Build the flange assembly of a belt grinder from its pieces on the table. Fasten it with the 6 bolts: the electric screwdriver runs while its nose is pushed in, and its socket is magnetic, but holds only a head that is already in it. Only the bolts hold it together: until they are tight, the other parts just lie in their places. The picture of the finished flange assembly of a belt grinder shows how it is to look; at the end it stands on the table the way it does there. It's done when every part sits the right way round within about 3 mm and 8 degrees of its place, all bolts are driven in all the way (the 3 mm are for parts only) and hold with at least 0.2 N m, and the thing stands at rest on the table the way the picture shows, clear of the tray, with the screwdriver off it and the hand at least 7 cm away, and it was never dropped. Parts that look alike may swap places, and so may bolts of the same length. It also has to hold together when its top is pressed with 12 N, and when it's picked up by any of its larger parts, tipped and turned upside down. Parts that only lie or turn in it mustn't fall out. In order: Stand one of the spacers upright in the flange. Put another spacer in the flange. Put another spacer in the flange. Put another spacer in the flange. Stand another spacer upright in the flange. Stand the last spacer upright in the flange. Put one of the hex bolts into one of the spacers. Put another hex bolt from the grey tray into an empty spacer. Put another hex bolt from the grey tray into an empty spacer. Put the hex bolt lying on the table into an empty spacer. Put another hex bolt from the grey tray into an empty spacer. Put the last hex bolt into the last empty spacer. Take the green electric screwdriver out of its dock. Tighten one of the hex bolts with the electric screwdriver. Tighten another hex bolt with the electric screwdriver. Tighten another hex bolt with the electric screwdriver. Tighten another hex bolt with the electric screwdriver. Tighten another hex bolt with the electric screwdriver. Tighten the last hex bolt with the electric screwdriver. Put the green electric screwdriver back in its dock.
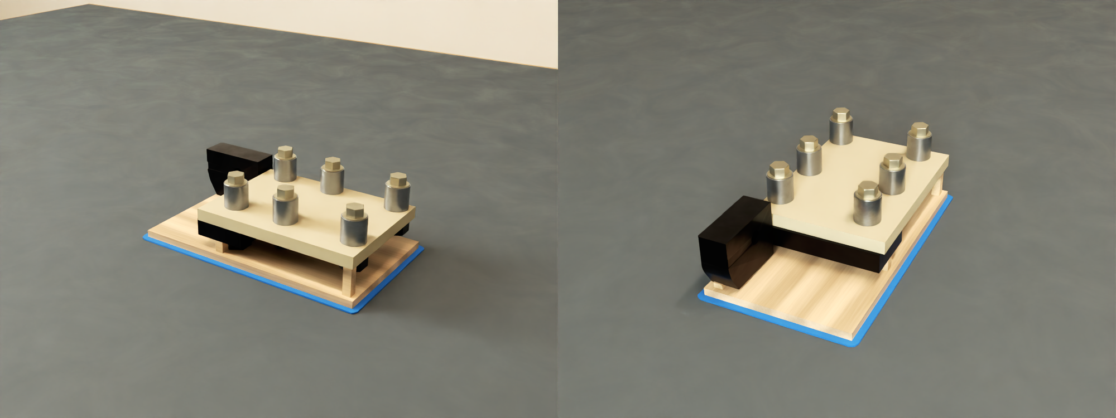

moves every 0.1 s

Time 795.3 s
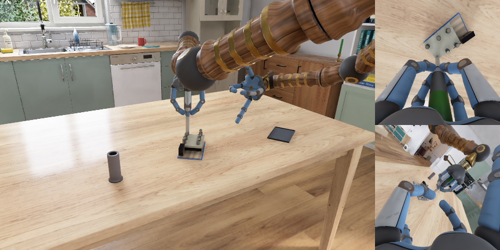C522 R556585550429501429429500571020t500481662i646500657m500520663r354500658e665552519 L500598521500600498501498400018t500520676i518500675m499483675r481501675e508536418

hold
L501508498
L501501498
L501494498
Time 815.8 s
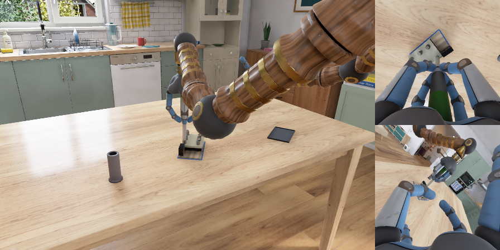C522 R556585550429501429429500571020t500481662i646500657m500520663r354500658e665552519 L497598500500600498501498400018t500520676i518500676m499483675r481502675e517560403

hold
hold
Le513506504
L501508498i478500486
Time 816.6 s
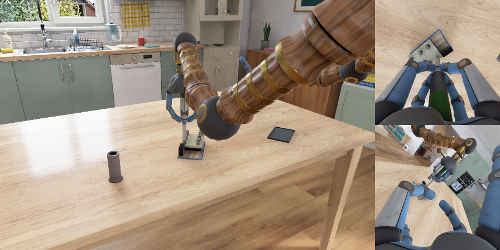C522 R556585550429501429429500571020t500481662i646500657m500520663r354500658e665552519 L497597500500600498501498400018t500520676i518500676m499483675r481502676e520561404

L500488498e484488499
L503485498e482486499
L508484497e482486498
L515488496e486490498
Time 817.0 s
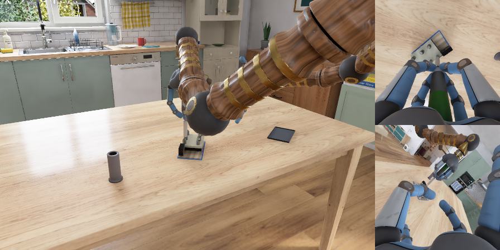C522 R556585550429501429429500571020t500481662i646500657m500520663r354500658e666552519 L499592499499600498501498400018t500520676i518500676m499483675r481502676e513557402

L522494495e491494497
L525498495e495497498
L523498496e497497499
L517500496e497497500
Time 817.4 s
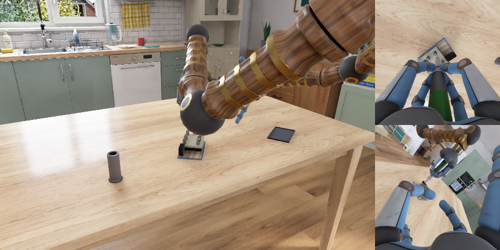C522 R556585550429501429429500571020t500481662i646500657m500520663r354500658e665552519 L509591498499600498500498400018t500520676i518500676m499483675r481502676e510556400

L509504497e496497499
L503504498
hold
hold
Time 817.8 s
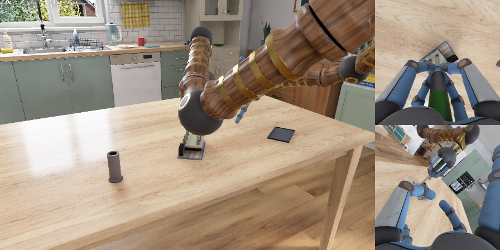C522 R556585550429501429429500571020t500481662i646500657m500520663r354500658e665552519 L511593498499600498501498400018t500520676i518500676m499483675r481502676e509556400

L501499498
hold
hold
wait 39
L500500499
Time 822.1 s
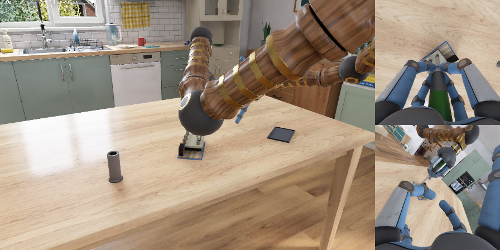C522 R556585550429501429429500571020t500481662i646500657m500520663r354500658e665552519 L511593497500600498500498400018t500520676i518500676m499483675r481502676e509556399

L500503499
L500505499i477500485
L500507499
L500509498
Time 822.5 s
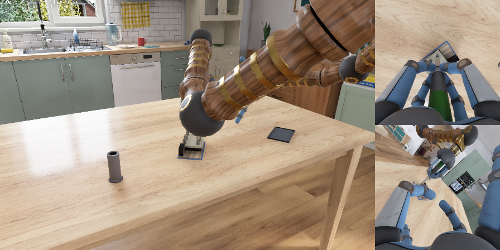C522 R557585550429501429429500571020t500481662i646500657m500520663r354500658e665552519 L511595498499600498500498400018t500520676i518500676m499483675r481501676e510556399

hold
hold
hold
L499506499
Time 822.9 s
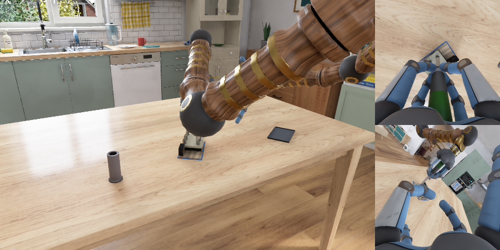C522 R556585550429501429429500571020t500481662i646500657m500520663r354500658e665552519 L511595497499600498501498400017t500520676i518500676m498483675r481502676e510556399

Li478500486
L502507497
Li478501485
hold
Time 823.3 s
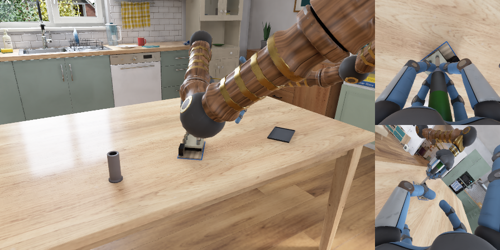C522 R557585550429501429429500571020t500481662i646500657m500520663r354500658e665552519 L511596498499600498500498400018t500520676i518500676m499482675r481501676e510557399

hold
L499503498
hold
hold
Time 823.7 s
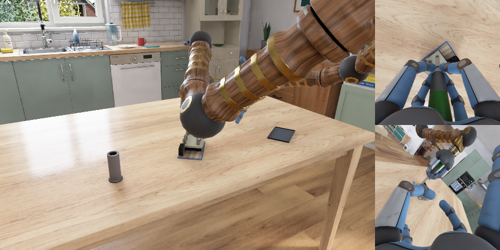C522 R556585550429501429429500571020t500481662i646500657m500520663r354500658e665552519 L511596497500600498500498400018t500520676i518500676m499482675r481501676e510557399

L500503498e519513505
L500504498
L501505498i477500485m500521486
L500505498
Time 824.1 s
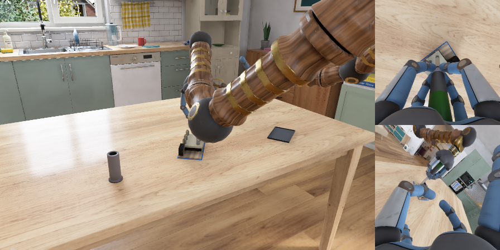C522 R557585550429501429429500571020t500481662i646500657m500520663r354500658e665552519 L511597497500600498500498400018t500520676i518500676m499483675r481501676e515561400

L500506498
L500506498
L500507498
L500507498
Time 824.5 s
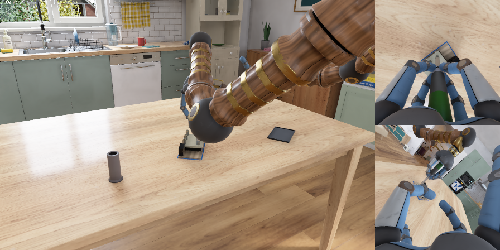C522 R557585550429501429429500571020t500481662i646500657m500520663r354500658e665552519 L511597497500600499500499400017t500520676i518500676m499483675r481501676e515561400

L500508498
hold
L500508498i478500486m501521487
hold
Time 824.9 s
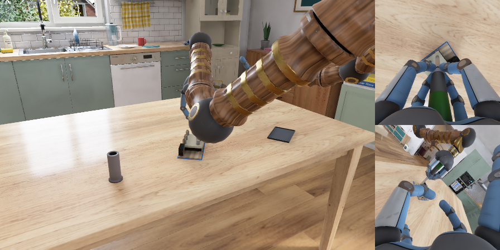C522 R557585550429501429429500571020t500481662i646500657m500520663r354500658e665552519 L511597497500600498500498400017t500520676i518500676m499483675r481501676e515561400

L500508498
hold
hold
hold
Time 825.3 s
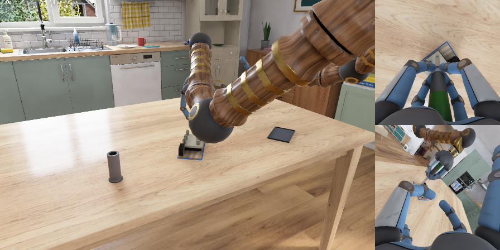C522 R557585550429501429429500571020t500481662i646500657m500520663r354500658e665552519 L511598498500600498500498400017t500520676i518500676m499483675r481501676e515561400

hold
Le516509503
hold
L501507498
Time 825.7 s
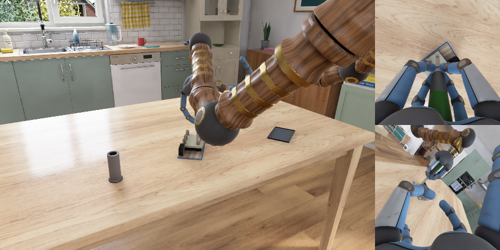C522 R557585550429501429429500571020t500481662i646500657m500520663r354500658e665552519 L511598497500600499501499400017t500520676i518500676m499483675r481502676e519563400

hold
hold
L500508498
hold
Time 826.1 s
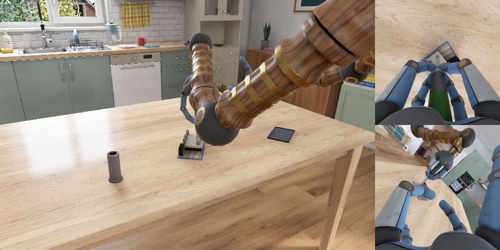C522 R556585550429501429429500571020t500481662i646500657m500520663r354500658e665552519 L511598497500600499501499400017t500520676i518500676m499483675r481502676e519563400

hold
hold
hold
hold
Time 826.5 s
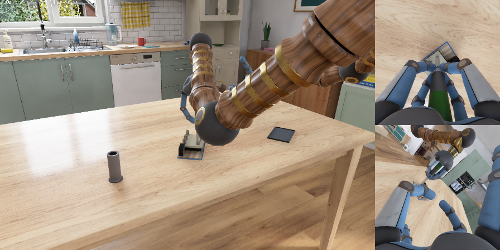C522 R557585550429501429429500571020t500481662i646500657m500520663r354500658e665552519 L511598497500600499500499400017t500520676i518500676m499483675r481502676e519563400

hold
hold
hold
hold
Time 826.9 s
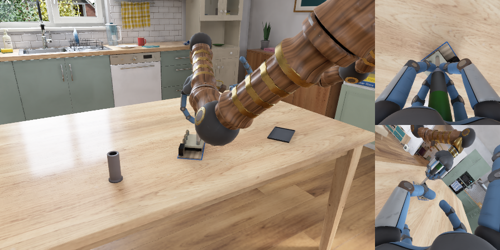C522 R557585550429501429429500571020t500481662i646500657m500520663r354500658e665552519 L511598497500600498500498400017t500520676i518500676m499483675r481502676e519563400

hold
Le507505500
hold
hold
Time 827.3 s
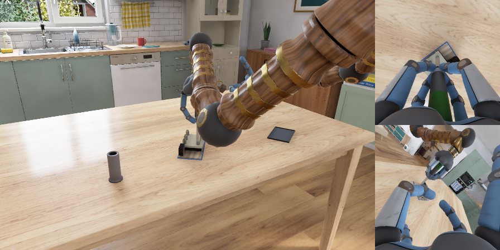C522 R557585550429501429429500571020t500481662i646500657m500520663r354500658e665552519 L511598497500600499500499400017t500520676i518500676m499483675r481502676e520564401

L500505498e497498499
L500498498e488491499
L500491498e482487499
L500487497e482486500
